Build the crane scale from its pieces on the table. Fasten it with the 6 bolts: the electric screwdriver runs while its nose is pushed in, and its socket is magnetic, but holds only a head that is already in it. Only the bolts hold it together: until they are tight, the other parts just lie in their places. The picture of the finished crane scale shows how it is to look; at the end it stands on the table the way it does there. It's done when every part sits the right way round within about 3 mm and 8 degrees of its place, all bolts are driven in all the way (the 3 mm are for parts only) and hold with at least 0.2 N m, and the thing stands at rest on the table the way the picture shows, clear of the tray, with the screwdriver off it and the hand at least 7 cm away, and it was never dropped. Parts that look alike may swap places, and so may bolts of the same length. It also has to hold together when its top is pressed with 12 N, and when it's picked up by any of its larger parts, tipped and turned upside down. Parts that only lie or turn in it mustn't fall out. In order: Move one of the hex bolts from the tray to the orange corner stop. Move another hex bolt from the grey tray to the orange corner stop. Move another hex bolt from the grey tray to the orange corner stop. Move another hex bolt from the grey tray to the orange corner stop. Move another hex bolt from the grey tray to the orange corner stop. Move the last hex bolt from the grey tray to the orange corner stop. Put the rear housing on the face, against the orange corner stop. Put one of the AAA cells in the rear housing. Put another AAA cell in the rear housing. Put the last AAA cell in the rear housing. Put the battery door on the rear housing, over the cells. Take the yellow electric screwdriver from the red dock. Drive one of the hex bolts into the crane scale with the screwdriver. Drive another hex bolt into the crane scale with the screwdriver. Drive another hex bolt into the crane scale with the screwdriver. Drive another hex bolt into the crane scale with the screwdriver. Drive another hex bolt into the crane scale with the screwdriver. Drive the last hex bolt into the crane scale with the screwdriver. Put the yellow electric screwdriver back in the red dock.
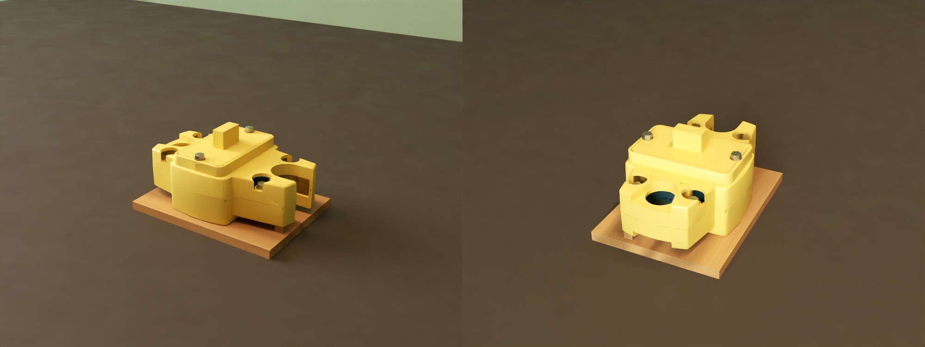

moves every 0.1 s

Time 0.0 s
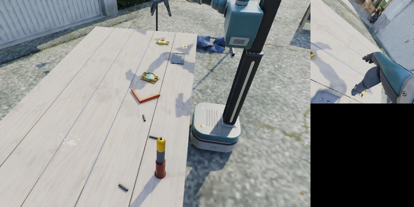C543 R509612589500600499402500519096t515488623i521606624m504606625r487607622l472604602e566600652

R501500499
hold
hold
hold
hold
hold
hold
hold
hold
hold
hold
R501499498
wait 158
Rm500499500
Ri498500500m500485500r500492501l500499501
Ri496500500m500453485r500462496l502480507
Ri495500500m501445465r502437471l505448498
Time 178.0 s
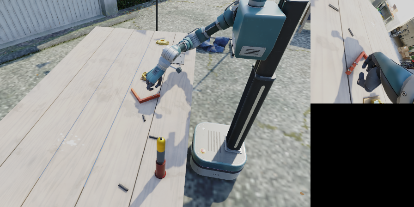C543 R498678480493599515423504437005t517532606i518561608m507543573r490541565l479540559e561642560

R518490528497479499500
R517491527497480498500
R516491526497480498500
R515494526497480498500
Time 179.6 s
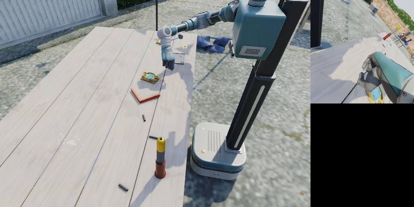C543 R524674524501600495526495403005t517532606i518562608m507543574r490541566l479539560e579626595

R515500526500479497500
R516499526501479497500e499491505
R516499526501480497500
R516501525501480496500
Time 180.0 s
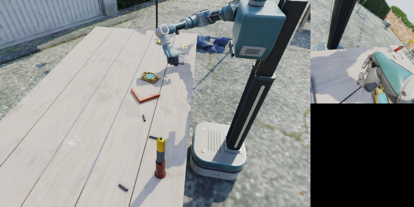C543 R530674535506600496552494415005t517532606i518562608m507543574r490541566l479539560e579623597

R516503526501480496500
R516504527501479497500
R516506528502479497500
R515507527502480497500
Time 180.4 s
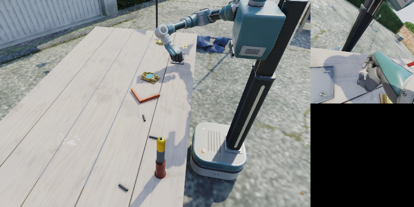C543 R536675546511599500574492433005t517532606i518562608m507543574r490541566l479539560e580622598

R514508527502480497500e498490503
R514508526502480497500e496483506
R515509525502479497500e495480507
R516510523502481497500e496483506
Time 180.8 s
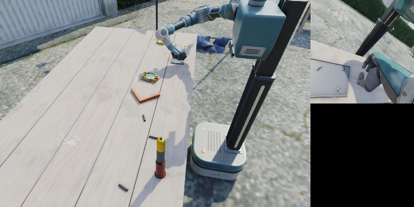C543 R542679557515599505589489456005t517532606i518562608m507543574r490541566l479539560e579616600

R513511520502484498500e497485504
R510511515502488499500e497489502
R506509507501493499500
R503506502501497500500e497497499
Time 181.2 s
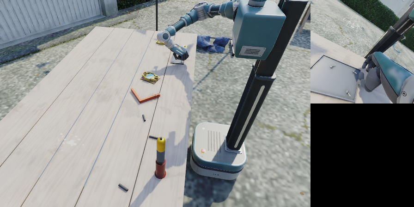C543 R546683564515598510595488472005t517532606i518562608m507543574r490541566l479539560e578612601

R501503499500499500500
hold
R501500499500500500500
hold
hold
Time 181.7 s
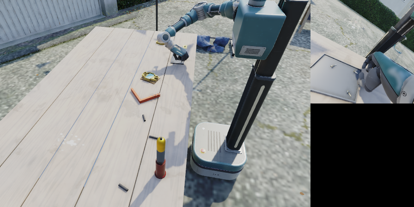C543 R546684564515598510596488473005t517532606i518562608m507543574r490541566l479539560e577611601

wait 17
R501501499
R500503501
R501505502
R501505502
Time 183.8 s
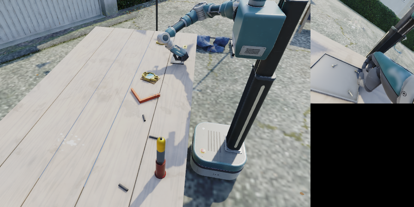C543 R546686565515598510595488473005t517532606i518562608m507543574r490541566l479539560e578612601

R502505501
R501505501
R501505502
R501505502
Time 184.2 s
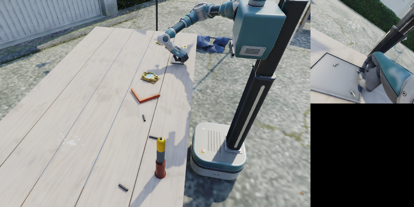C543 R546688566515598510596488473005t517532606i518562608m507543574r490541566l479539560e578613601

R502505502
R501505501
R501505500
R501505499
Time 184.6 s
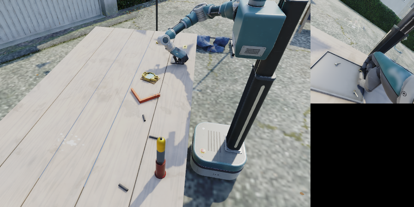C543 R547690567515598510595488473005t517532606i518562608m507543574r490541566l479539560e578613600

R501505499
R500505499
R501499499
Rt500499501i500500501
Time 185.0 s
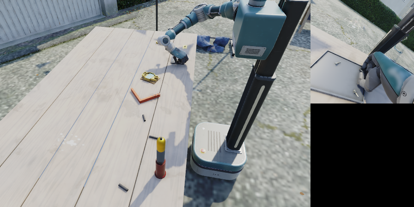C543 R547690567515598510596488473005t517533606i518562607m507543574r490541566l479539560e578614600

hold
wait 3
Rt500504500i500496500
Rt500505500i500495500
R500500499
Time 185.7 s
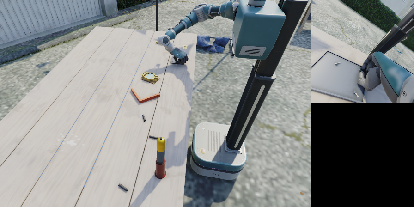C543 R547690567515598510596488473000t517536606i518558608m507543574r490541566l479539560e578614600

Ri501495500
Ri501495500
Rt500501500i501495500
Rt500502500
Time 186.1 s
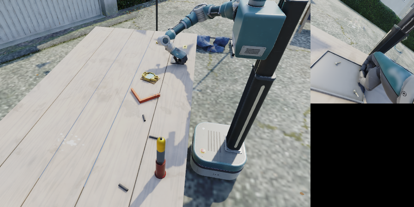C543 R546691567515598510596488473000t517538606i519552608m507543574r490541566l479539560e578614600

Rt500504500
Rt500504500
R501500499t500500499i500499499
Rt500500499i500497498m500500499r500500499l500500499
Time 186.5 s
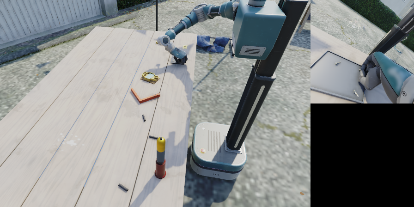C543 R547691567515598510596488473000t517539606i519552608m507543574r490541566l479539560e578614600

R501501499m500500498r500500498l500500498
Rm500500497r500500497
Rl501500498
hold
Rr500500499
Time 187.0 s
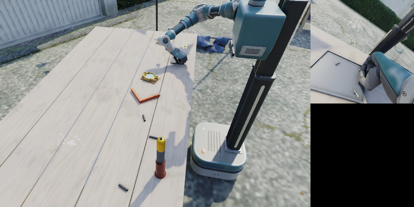C543 R547691567515598510596488473000t517539606i519552608m507543571r490541563l479539557e578614600

hold
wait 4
R500499499m500500499
hold
R500500499
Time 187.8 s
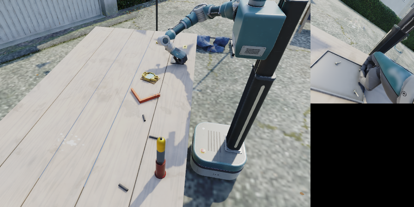C543 R546691567515598510596488473000t517539606i519552608m507543570r490541563l479539557e578614600

hold
hold
R501500499
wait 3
R501499499
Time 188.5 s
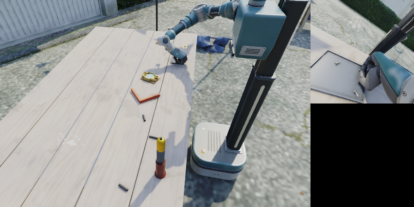C543 R546691567515598510596488473000t517538606i519552608m507543570r490541563l479539557e578614600

R501497499
R501493499
R501489499
R501487499
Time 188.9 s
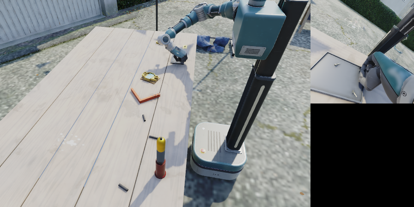C543 R547688567515598510596488473000t517538606i519552608m507543570r490541563l479539557e578613601

R500487499
R500490499
R500493498
hold
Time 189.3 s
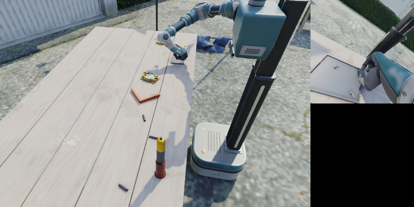C543 R546684567515598510596488473000t517538606i519552608m507543570r490541563l479539557e579612602

hold
hold
hold
R501499499
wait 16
R500499498500501500500
R498498495500503500500
R494495489500508501500
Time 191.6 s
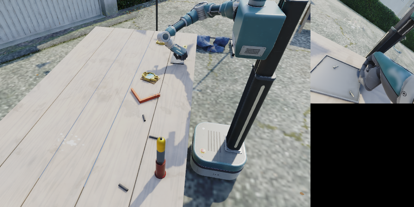C543 R546684566516598510595488471000t517538606i519552608m507543570r490541563l479539557e578612602

R489492482499513502500
R485488476498517502500
R484486473498519502500
R484486471499520503500
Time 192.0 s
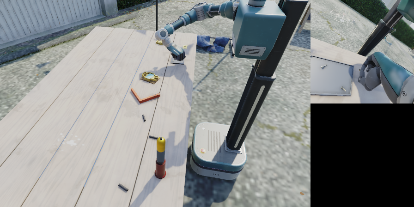C543 R540680558515599505587489452000t517538606i519552608m507543570r490541563l479539557e577612600

R486487470499520503500e497498499
R486488470498521503500
R484489470498521503500
R484491471499520503500
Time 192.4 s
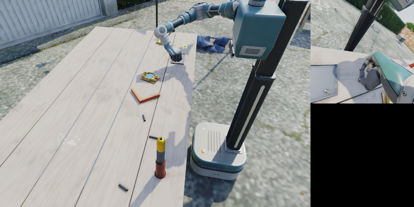C543 R534675546511599499570492429000t517538606i519551608m507543570r490541563l479539557e576612600

R485494471500520503500
R486496471500520504500
R486499470499520504500
R485500470499520504500e498502498
